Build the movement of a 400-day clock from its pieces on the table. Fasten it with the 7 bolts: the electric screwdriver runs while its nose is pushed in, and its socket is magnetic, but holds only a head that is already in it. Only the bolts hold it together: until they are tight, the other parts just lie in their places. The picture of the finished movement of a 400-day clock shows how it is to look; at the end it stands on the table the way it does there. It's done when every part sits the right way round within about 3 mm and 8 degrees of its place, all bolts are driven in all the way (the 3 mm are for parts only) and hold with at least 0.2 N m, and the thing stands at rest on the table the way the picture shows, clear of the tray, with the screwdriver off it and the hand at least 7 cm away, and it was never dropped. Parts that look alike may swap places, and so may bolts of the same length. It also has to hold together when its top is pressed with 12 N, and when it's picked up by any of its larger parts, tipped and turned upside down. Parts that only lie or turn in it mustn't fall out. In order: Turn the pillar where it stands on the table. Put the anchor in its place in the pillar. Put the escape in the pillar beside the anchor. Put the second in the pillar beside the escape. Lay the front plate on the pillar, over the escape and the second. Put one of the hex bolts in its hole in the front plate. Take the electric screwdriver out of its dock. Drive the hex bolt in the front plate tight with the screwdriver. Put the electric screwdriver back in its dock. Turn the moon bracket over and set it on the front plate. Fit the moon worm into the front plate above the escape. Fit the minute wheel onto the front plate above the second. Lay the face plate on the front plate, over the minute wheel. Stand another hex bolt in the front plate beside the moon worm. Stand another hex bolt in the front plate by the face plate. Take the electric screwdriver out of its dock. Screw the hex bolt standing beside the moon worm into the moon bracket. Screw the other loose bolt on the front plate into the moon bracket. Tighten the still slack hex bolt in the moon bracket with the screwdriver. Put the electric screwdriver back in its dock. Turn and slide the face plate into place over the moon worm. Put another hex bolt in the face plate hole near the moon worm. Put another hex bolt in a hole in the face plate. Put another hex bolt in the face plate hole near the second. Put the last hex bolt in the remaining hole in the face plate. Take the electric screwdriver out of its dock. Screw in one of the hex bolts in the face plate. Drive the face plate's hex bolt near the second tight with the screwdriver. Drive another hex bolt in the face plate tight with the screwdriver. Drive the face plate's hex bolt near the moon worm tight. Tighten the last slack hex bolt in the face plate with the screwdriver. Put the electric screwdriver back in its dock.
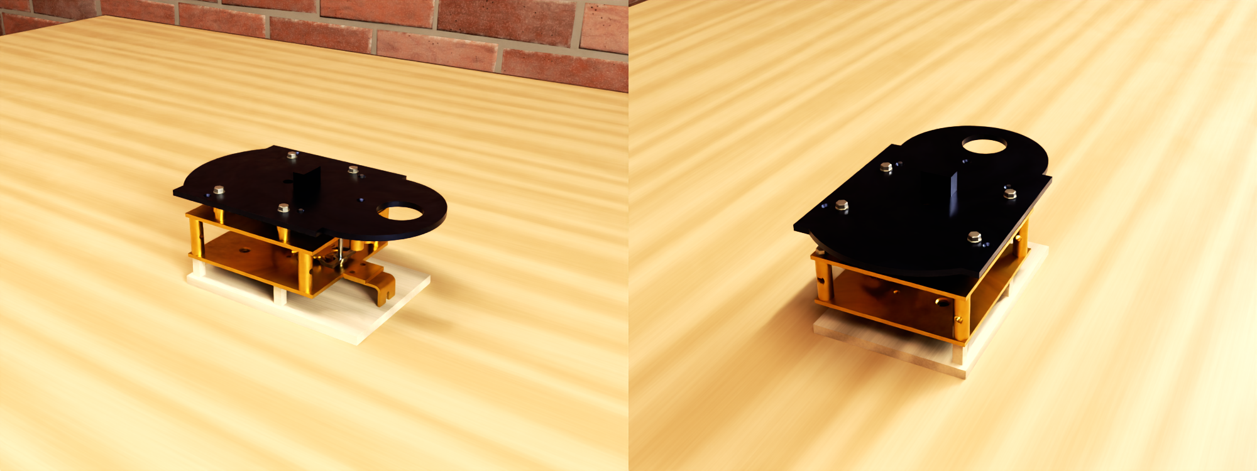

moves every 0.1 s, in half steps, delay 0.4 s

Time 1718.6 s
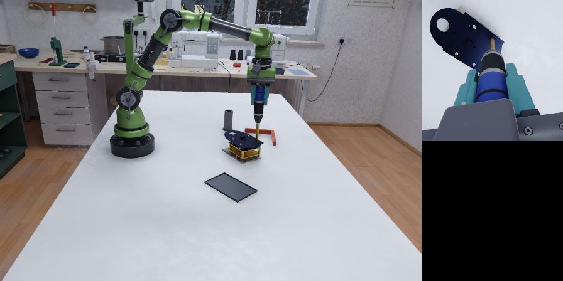C524 R547590536508600505599493484034e467522545

R506492505498500506500
R515490511493500513500
R521490512491500516500
R524490515490500517500
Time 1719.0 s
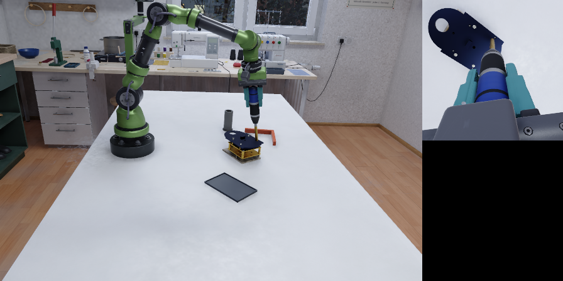C524 R544591534517598511597485484034e460518544

R521492512489500515500
R511496508
R503498502499500502500
hold
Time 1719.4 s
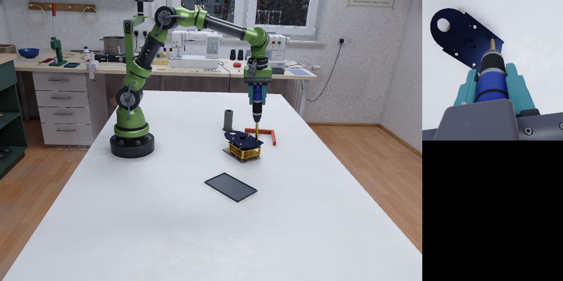C524 R548589537506600504599495485034e468522546

hold
hold
hold
hold
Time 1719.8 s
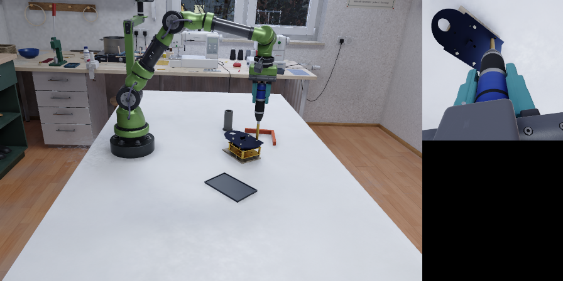C524 R549589538502600502599498485034e471524547

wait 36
R500492500
R498482499
R491464499
R477452498500502500500
R453456500500504500500
R430472504500506503500
R420492504499506504500
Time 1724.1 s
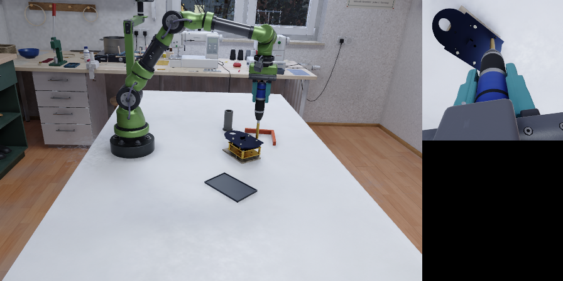C524 R549586538502600502599498485034e470523546

R426508503499504504500
R448516500499504502500
R471516499
R487508501
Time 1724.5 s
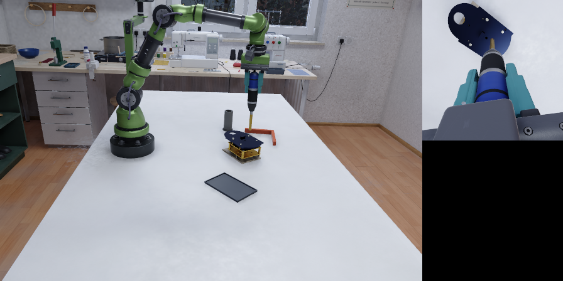C524 R538579538502600502598498481034e457517546

hold
R500498500
hold
hold
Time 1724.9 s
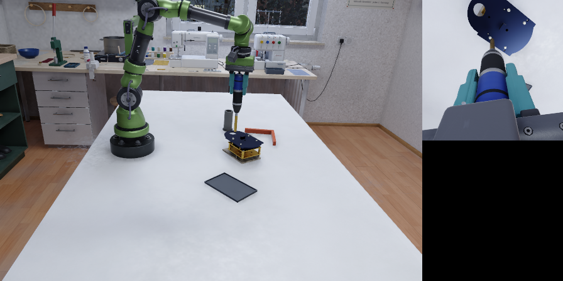C524 R528582538501600501598499479034e451515546

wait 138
R500504500
R498514499
R498522499
R498524496
R497518498
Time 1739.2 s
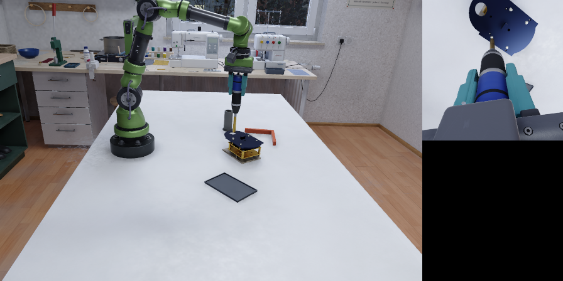C524 R528583538501600501598499479034e451515546

R498508499
R500500500
hold
hold
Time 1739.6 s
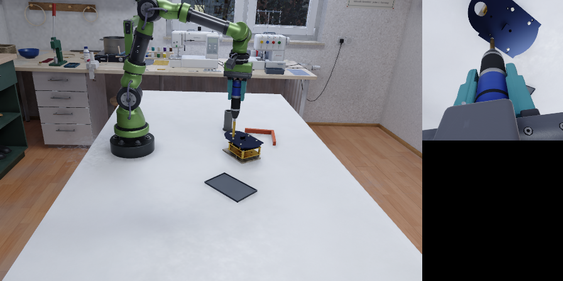C524 R527588538501600501598499479034e451515546

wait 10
R500496503
hold
hold
hold
hold
hold
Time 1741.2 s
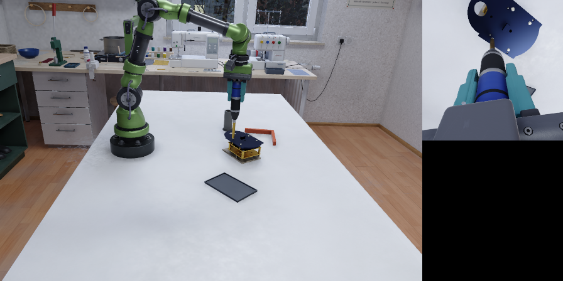C524 R527588538501600501598499479034e451515546

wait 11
R499500502
R499502502
R500504500
hold
R500504500
R500506500
hold
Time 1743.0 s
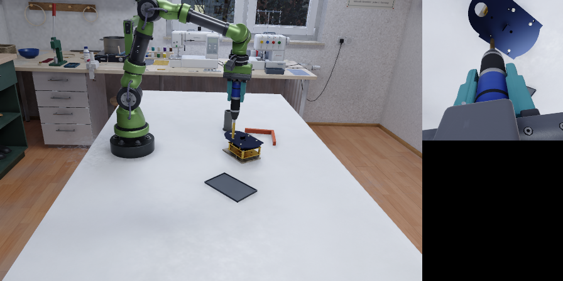C524 R527588538501600501598499479034e451515546

R500506500
hold
R500506500
R500506500
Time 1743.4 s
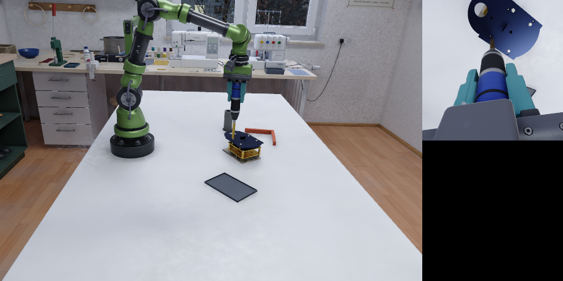C524 R527589538501600501598499479034e451515546

hold
hold
hold
hold
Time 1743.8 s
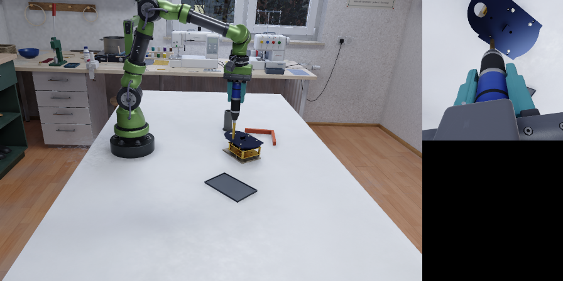C524 R527589538501600501598499479034e451515546

hold
hold
hold
R500504500
